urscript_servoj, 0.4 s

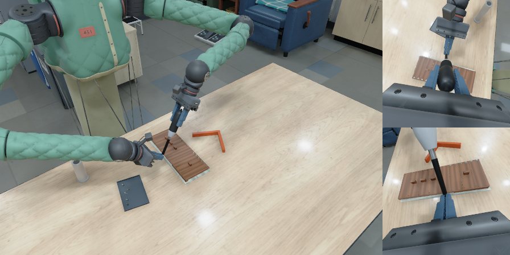R joints 73 48 -101 110 -74 32 -48, 678 -51 832, -1 74 -67, 100 0 -1, 2. L joints 71 46 -79 116 -91 64 -24, 678 44 969, 0 -52 -85, -100 1 -1, 32. Torso joints 706. Base. Camera 1422 -450 1693, -61 46 -65, 62 78 -2
servoj([1.2816, 0.8401, -1.7551, 1.9112, -1.2831, 0.5620, -0.8373]) # right
rq_move(251) # right
servoj([1.2460, 0.7999, -1.3833, 2.0322, -1.5948, 1.1152, -0.4248]) # left
rq_move(180) # left
set_torso([0.706])
set_base([0.000, 0.000, 0.0000])

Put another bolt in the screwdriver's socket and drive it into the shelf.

servoj([1.2797, 0.8412, -1.7556, 1.9093, -1.2819, 0.5653, -0.8392]) # right
rq_move(235) # right
servoj([1.2476, 0.8049, -1.3808, 2.0352, -1.5906, 1.1173, -0.4265]) # left
rq_move(255) # left
